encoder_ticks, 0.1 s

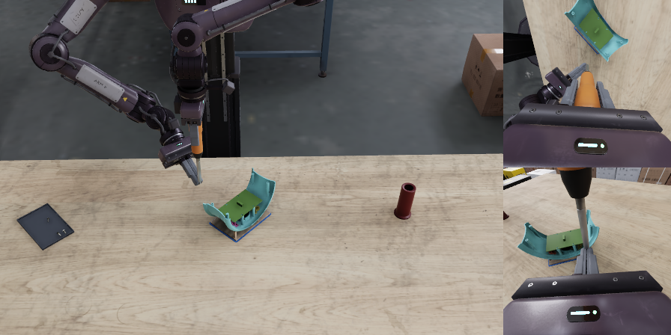R joints 45 42 -122 104 47 -26 -129, 404 -36 110, 72 51 -47, 58 -82 0, 0. L joints 105 6 -112 99 -67 12 88, 415 -28 274, 0 0 -100, 100 -6 0, 35. Torso joints 849. Base. Camera 1564 95 1176, -75 1 -66, 2 100 0
2556,2524,659,3227,2586,1750,586,0,3245,2114,768,3169,1283,2181,3053,35,849,0,0,2048

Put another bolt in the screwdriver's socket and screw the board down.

2555,2523,659,3227,2589,1750,585,0,3246,2114,768,3168,1282,2183,3053,0,850,0,0,2048
